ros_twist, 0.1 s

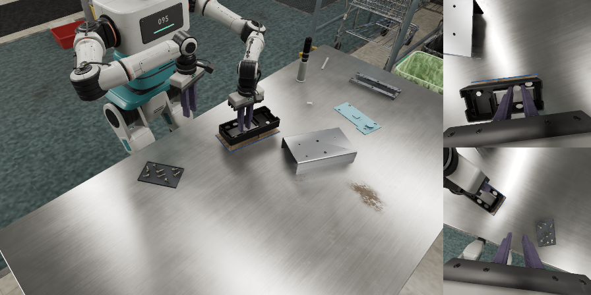R 399 -129 968, 0 0 -100, 16 -99 0, 29. L 515 45 846, 0 1 -100, -30 -96 -1, 22. Base. Camera 1119 -791 1745, -46 54 -70, 75 66 1

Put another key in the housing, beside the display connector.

right_twist: {linear: {x: 0.000, y: 0.000, z: 0.000}, angular: {x: 0.00, y: 0.00, z: 0.00}}
right_gripper: {position: 0.029}
left_twist: {linear: {x: 0.001, y: 0.001, z: -0.010}, angular: {x: -0.06, y: 0.07, z: 0.00}}
left_gripper: {position: 0.016}
cmd_vel: {linear: {x: 0.000, y: 0.000}, angular: {z: 0.00}}
